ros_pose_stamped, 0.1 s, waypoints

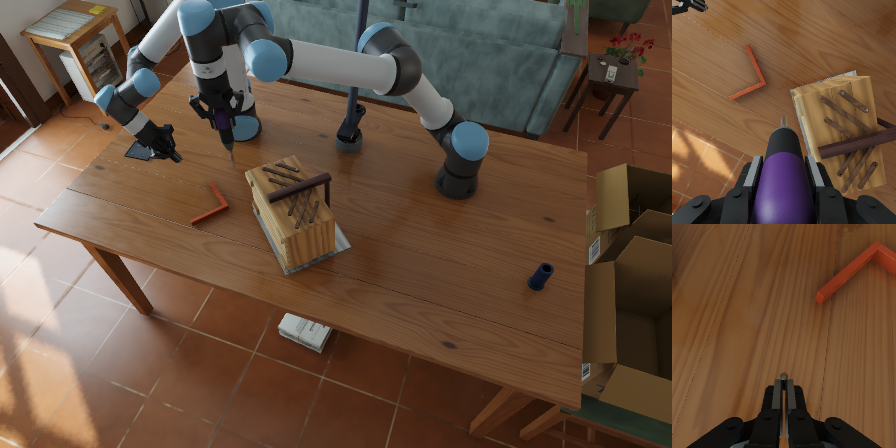R 342 -525 76, -12 52 -85, 98 19 -3, 2. L 452 -204 413, 0 0 -100, -50 87 0, 36. Camera 1204 375 1169, -57 -20 -80, -34 94 0
right_pose: {position: {x: 0.3417, y: -0.5254, z: 0.0764}, orientation: {x: -0.616, y: -0.737, z: -0.165, w: 0.222}}
right_gripper: {position: 0.0019}
left_pose: {position: {x: 0.4515, y: -0.2035, z: 0.4125}, orientation: {x: 0.260, y: -0.966, z: -0.001, w: 0.001}}
left_gripper: {position: 0.0355}

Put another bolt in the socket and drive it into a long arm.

right_pose: {position: {x: 0.3595, y: -0.4782, z: 0.0853}, orientation: {x: -0.599, y: -0.719, z: -0.213, w: 0.280}}
right_gripper: {position: 0.0000}
left_pose: {position: {x: 0.4651, y: -0.2146, z: 0.3765}, orientation: {x: 0.260, y: -0.966, z: 0.000, w: 0.001}}
left_gripper: {position: 0.0257}
